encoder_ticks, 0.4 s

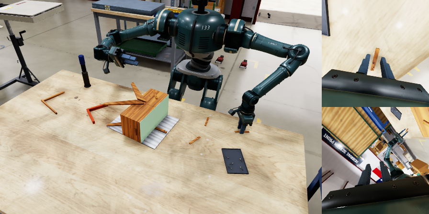R joints 52 63 -49 94 -19 66 38, 460 -185 366, 0 100 -1, -50 -1 -86, 26. L joints 90 77 -129 115 -108 55 -23, 323 377 23, 0 0 -100, -91 -42 0, 30. Torso joints 404. Base. Camera 1320 350 860, -72 -33 -61, -42 91 1
2645,2766,1486,3121,1828,2796,2485,26,3075,2929,580,3351,815,2676,1791,30,404,0,0,2048

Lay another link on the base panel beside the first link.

2643,2766,1485,3120,1829,2796,2482,26,3001,2920,639,3333,802,2668,1790,30,407,0,0,2048
